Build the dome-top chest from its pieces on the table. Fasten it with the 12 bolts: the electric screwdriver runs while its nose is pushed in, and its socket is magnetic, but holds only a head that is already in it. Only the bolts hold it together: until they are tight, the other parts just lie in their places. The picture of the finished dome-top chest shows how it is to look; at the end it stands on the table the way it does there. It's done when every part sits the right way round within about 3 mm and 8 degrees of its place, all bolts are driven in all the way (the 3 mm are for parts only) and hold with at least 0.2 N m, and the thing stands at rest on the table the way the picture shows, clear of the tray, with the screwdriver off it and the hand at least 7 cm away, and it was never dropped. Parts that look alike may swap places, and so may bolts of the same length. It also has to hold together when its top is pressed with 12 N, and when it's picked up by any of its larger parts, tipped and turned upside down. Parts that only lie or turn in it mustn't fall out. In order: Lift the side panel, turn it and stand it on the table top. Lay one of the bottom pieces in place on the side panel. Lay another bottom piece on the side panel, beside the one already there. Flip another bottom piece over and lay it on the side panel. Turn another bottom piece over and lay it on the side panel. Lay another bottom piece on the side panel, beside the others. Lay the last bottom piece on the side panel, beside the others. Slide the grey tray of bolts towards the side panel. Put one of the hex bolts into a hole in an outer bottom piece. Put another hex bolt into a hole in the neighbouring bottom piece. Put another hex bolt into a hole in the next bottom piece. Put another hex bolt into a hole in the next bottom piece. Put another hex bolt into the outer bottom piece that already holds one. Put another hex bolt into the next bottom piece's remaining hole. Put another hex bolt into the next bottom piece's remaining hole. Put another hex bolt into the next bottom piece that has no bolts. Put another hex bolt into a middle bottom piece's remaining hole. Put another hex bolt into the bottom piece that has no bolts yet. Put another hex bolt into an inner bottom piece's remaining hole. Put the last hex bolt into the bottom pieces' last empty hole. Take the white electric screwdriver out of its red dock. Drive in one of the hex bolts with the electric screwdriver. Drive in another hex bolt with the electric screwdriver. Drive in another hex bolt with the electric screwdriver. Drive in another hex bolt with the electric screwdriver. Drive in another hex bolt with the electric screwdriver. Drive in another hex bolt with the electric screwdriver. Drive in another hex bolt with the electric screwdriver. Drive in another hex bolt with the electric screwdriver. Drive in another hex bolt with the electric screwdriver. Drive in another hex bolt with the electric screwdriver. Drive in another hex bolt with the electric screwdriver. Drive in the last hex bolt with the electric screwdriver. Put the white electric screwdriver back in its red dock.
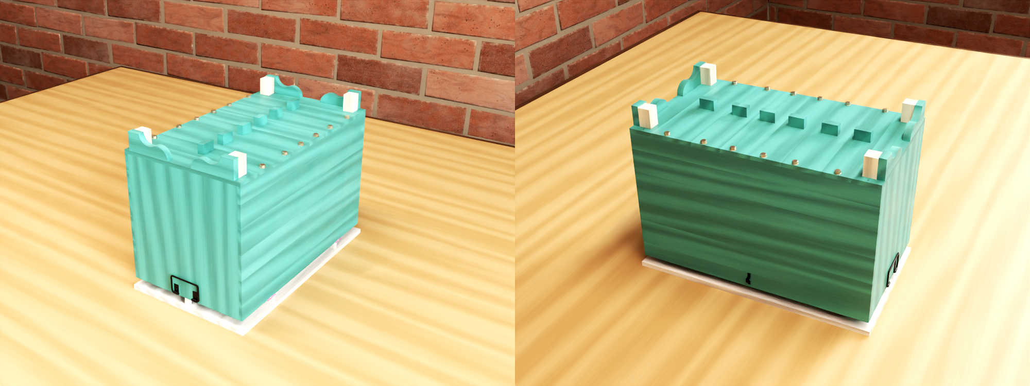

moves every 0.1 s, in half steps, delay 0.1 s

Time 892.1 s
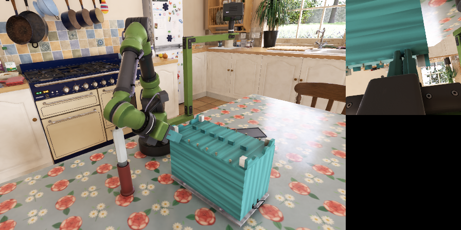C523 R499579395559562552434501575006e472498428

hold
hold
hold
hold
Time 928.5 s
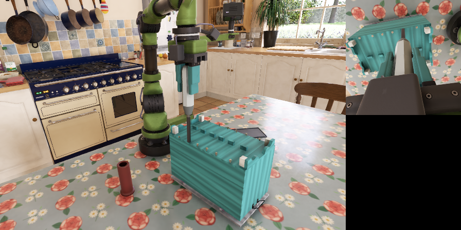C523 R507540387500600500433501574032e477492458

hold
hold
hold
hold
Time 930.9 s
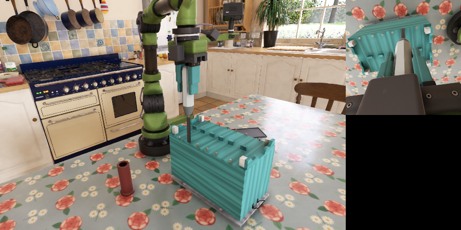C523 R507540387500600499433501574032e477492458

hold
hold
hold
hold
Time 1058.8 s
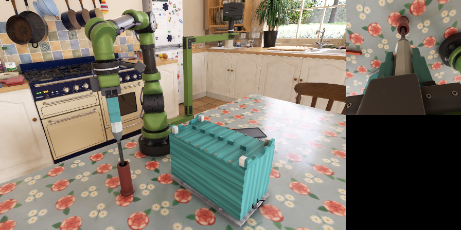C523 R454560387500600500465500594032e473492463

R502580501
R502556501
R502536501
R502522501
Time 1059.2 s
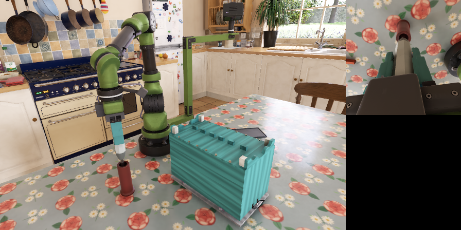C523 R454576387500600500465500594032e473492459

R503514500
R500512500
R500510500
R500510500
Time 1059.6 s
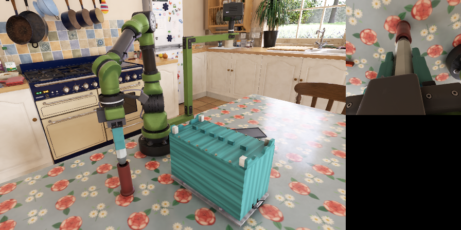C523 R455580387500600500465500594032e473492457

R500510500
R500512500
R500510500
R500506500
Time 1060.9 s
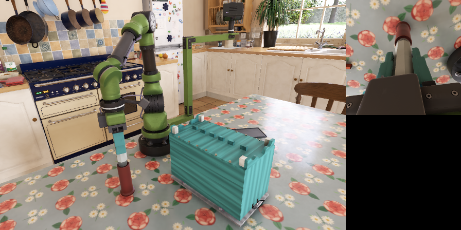C523 R455583387500600500465500594032e473492455

hold
R500500500
hold
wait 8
R500494500
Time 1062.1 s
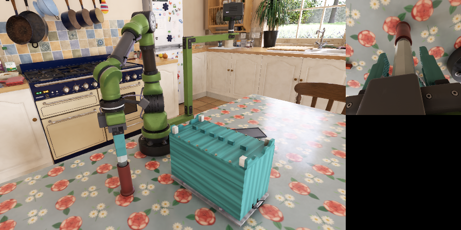C523 R455583387500600500465500594056e473492455

R500478500
R500458500
R500438500
R500426500
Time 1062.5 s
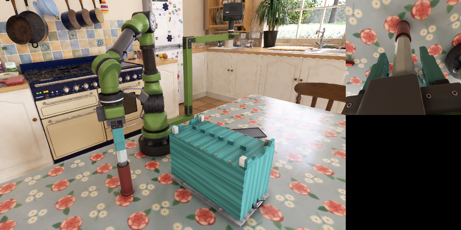C523 R455577388500600500465500594056e473492458

R500422500
R502430501500500500500
R500446500
R500466500
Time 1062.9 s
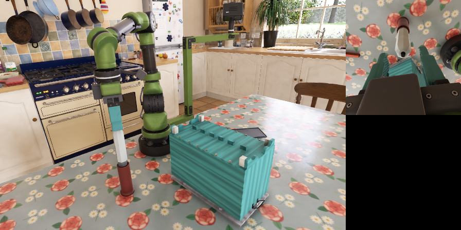C523 R455561388500600499465501594056e473492463

R500484500
hold
hold
hold
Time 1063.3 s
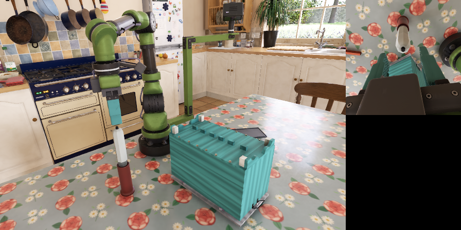C523 R455558388500600500465500594056e473492463

hold
hold
hold
hold
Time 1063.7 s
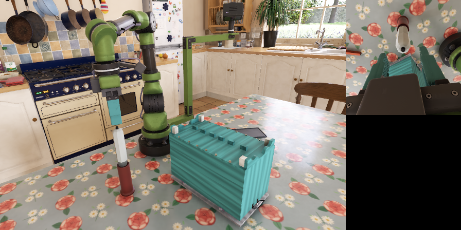C523 R455558388500600500465500594056e473492463

hold
hold
hold
hold
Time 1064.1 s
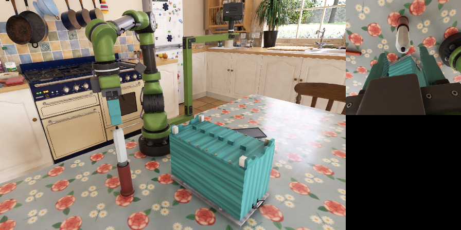C523 R455558388500600500465500594056e473492463

done
